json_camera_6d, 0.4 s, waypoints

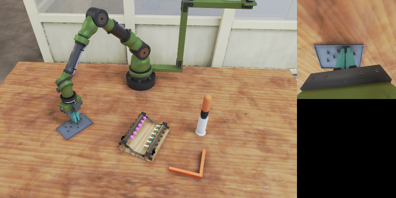R -355 94 1179, 1 74 67, 56 -56 61, 6. Camera 884, 0 -74 -68
{"arm": {"position": [-0.355, 0.094, 1.179], "rotation": [-0.828, -0.375, 0.417, 0.561, -0.561, 0.609], "gripper": 0.006}}

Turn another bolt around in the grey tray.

{"arm": {"position": [-0.356, 0.097, 1.181], "rotation": [-0.825, -0.378, 0.420, 0.565, -0.559, 0.607], "gripper": 0.020}}
